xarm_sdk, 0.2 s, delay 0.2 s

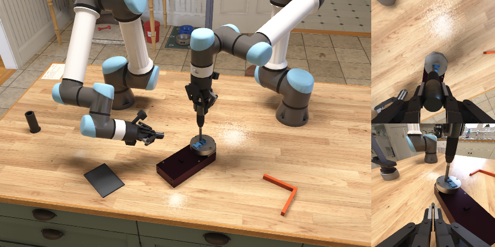R 412 -140 118, -45 77 -44, 86 50 0, 2. L 376 24 248, 0 0 -100, 50 87 0, 30. Camera 1408 142 1025, -76 -13 -64, -16 99 -1
right.set_servo_cartesian([412.3, -140.2, 118.0, -179.9, -63.6, 120.1])
right.set_gripper_position(19)
left.set_servo_cartesian([376.0, 24.3, 247.6, 179.8, 0.1, 150.1])
left.set_gripper_position(302)

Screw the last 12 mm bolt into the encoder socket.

right.set_servo_cartesian([412.3, -140.3, 118.0, -179.9, -63.6, 120.1])
right.set_gripper_position(0)
left.set_servo_cartesian([375.9, 24.4, 247.5, 180.0, 0.3, 150.1])
left.set_gripper_position(0)
